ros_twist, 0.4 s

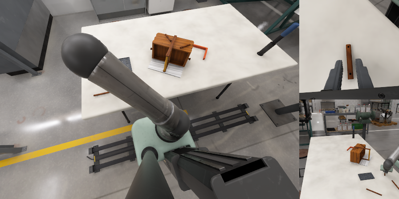R 406 185 49, -33 -55 -77, -86 51 1, 22. Base. Camera -10 134 629, 39 -11 -91, -28 -96 0

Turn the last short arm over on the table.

twist: {linear: {x: 0.010, y: 0.020, z: -0.062}, angular: {x: -0.27, y: 0.16, z: -0.01}}
gripper: {position: 0.022}
cmd_vel: {linear: {x: 0.000, y: 0.000}, angular: {z: 0.000}}
